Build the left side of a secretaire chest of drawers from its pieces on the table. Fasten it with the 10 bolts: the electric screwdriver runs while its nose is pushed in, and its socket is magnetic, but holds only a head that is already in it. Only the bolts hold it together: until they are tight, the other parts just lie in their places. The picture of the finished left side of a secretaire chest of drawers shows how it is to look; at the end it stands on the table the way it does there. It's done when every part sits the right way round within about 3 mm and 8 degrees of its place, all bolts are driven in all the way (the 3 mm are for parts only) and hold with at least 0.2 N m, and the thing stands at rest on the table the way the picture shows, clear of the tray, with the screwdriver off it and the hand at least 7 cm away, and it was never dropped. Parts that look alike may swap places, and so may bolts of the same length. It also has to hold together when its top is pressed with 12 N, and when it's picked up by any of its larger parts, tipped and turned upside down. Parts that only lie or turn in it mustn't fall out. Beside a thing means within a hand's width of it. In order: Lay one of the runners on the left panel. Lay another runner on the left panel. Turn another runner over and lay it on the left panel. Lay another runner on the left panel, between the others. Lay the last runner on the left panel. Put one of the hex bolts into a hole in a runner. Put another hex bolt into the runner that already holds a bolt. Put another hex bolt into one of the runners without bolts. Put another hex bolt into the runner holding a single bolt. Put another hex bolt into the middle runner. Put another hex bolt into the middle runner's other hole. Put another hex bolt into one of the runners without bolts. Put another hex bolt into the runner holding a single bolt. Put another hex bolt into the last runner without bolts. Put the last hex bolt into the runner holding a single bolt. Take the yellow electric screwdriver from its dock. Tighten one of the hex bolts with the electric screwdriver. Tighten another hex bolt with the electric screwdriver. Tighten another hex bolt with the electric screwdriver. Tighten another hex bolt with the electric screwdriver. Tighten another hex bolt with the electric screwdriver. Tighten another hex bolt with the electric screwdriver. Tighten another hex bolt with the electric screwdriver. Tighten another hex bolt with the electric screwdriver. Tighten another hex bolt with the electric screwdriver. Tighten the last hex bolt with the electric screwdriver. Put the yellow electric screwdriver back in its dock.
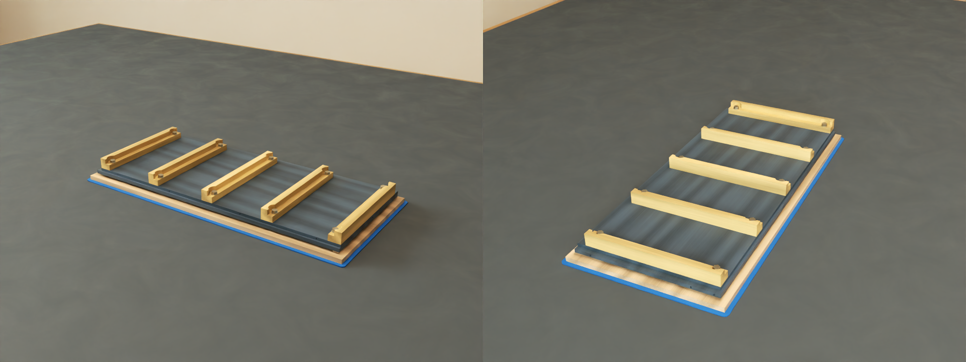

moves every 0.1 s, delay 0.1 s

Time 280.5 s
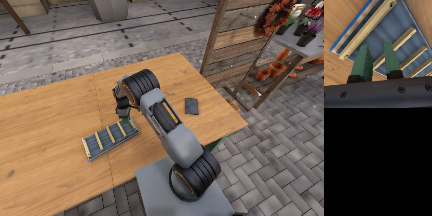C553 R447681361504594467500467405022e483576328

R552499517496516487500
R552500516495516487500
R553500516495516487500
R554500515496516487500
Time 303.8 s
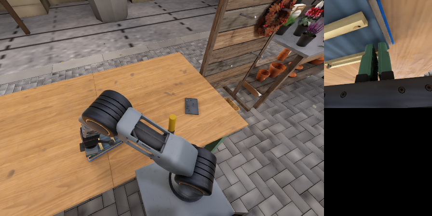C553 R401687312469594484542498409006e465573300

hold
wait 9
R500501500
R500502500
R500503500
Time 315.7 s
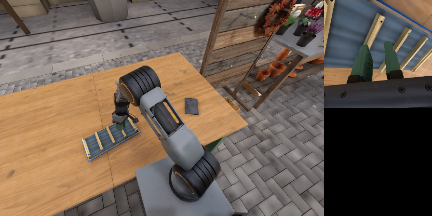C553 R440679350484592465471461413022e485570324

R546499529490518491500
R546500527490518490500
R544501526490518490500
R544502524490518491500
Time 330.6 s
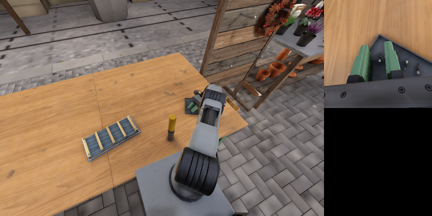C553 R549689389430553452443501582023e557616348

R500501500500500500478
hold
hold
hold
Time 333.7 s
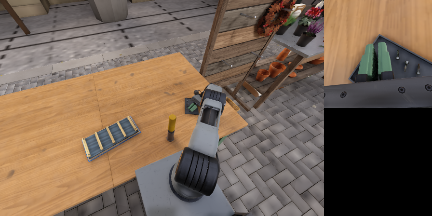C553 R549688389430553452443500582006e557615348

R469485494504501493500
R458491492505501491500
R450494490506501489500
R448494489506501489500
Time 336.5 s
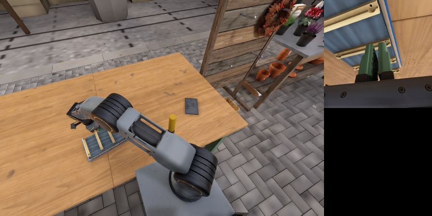C553 R406679346521597511457499590006e461588308

R473506488504501495500
R483509492502501497500
R491511497
R497511500
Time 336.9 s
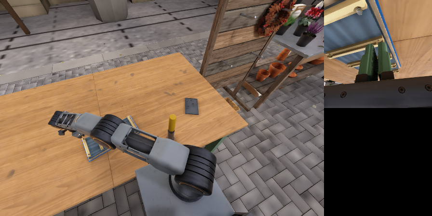C553 R394682341530594516459498591006e454608304

R500508500
R500505500
R500502501
hold
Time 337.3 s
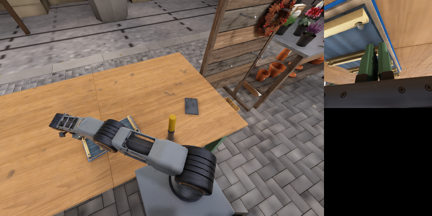C553 R393685340530594516459498591006e454614303

hold
R500500500
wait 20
R501501501
R501502501
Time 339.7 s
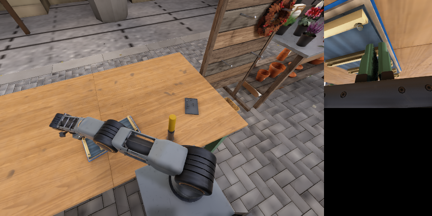C553 R393686341530594516459498591006e454614303

hold
hold
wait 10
R500501500
R500503500
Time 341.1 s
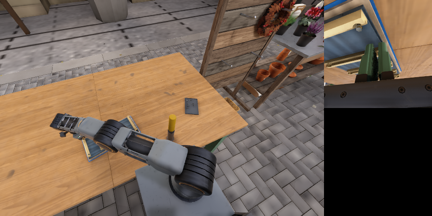C553 R393686341530594516459498591006e454614304

R500504500
hold
R501501500
hold
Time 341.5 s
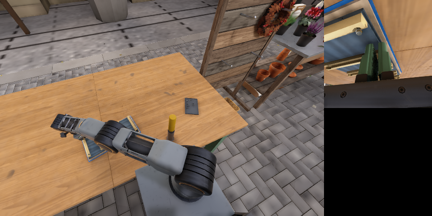C553 R393687341530594516459498591006e454616304

hold
hold
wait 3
R500500500501500499500
hold
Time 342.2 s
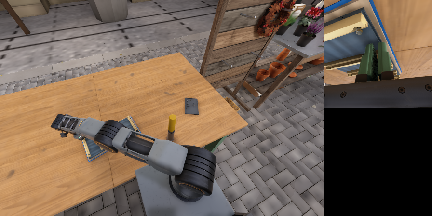C553 R394687341530594516459498591006e454615304

R500500500500500500500
R500499500500500500515
R500499500500500500506
R500500500
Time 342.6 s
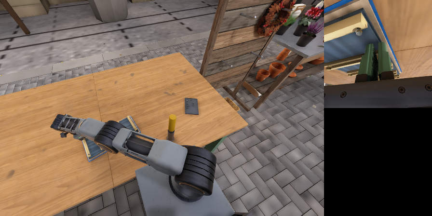C553 R394687341531594516459498591006e454616303

hold
hold
hold
hold
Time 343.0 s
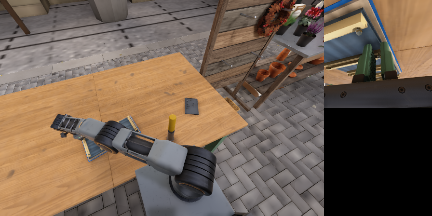C553 R394687341531594516459498591012e454616303

hold
hold
hold
hold
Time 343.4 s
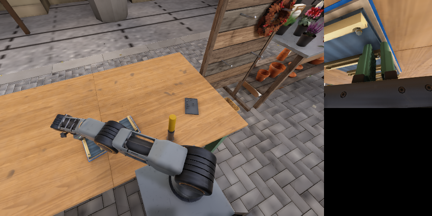C553 R394687341531594516459498591012e454616303

hold
hold
hold
hold
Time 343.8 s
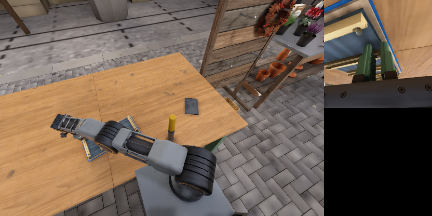C553 R394687341531594516459498591012e454616303

hold
hold
hold
hold
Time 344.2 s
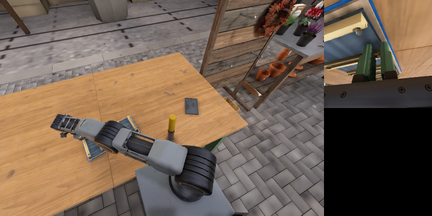C553 R394687341531594516459498591012e454616303

hold
hold
hold
hold
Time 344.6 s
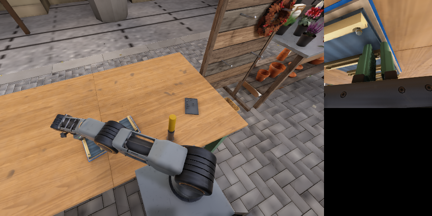C553 R394687341531594516459498591012e454616303

hold
hold
hold
hold
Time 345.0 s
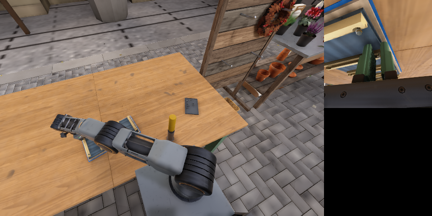C553 R394687341531594516459498591012e454616303

hold
hold
hold
hold
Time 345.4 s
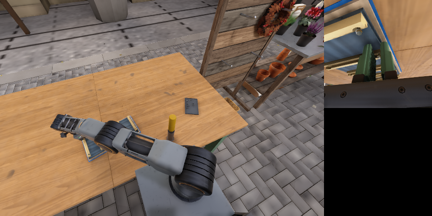C553 R394687341531594516459498591012e454616303

hold
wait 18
R500499500
R501495500
R503491501500500501510
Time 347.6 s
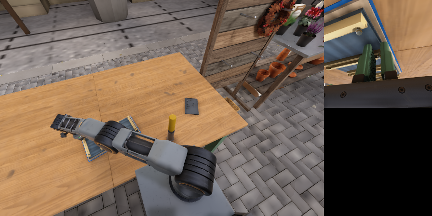C553 R394687341531594516459498591012e454616303

R507488504499500502500
R514487507498500504500
R524491510498501506500
R533495512497501508500
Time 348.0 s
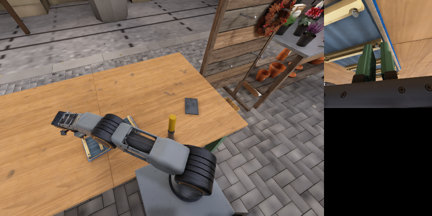C553 R397683342528595515459498591012e455603305

R541498515496501510500
R546500517496501511500
R549500519496502511500
R549500520495502511500
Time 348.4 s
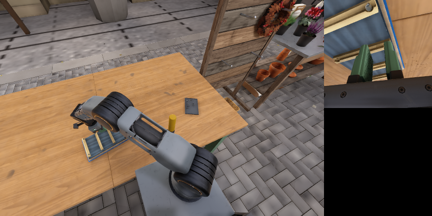C553 R413682349514598510460496592022e465582310

R549499521495501511500
R550499521496501511500
R550500522496501511500
R550501523496501512500
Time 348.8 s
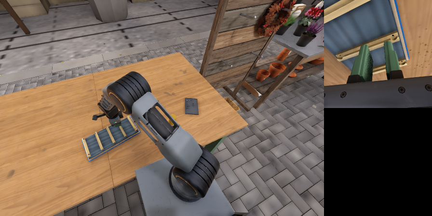C553 R434681358497600504463496593022e478570318

R548501522496501511500
R548500520496501511500
R547500520495501511500
R547500520496501511500
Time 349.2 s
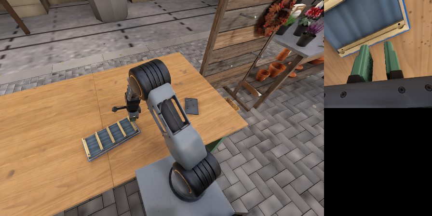C553 R455682367480598498466495594022e493565326

R548501519496501511500
R550500519496501512500
R551501520496501512500
R549501520496501512500
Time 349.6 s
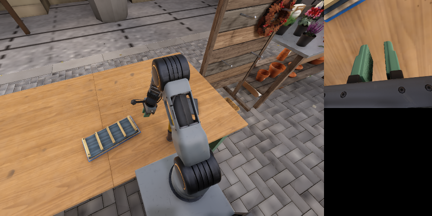C553 R475682375464593492469496595022e508566334

R549500520495501512500
R549499521496501512500
R549499521496501511500
R549499520496501511500
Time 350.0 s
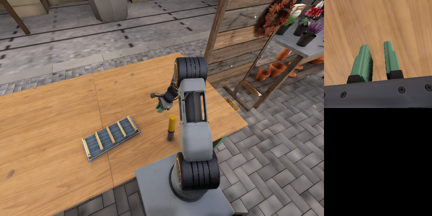C553 R496682384447584487471496596022e524571341

R548500521495501511500
R548501521495502512500
R549502520496502512500
R551501520496501512500
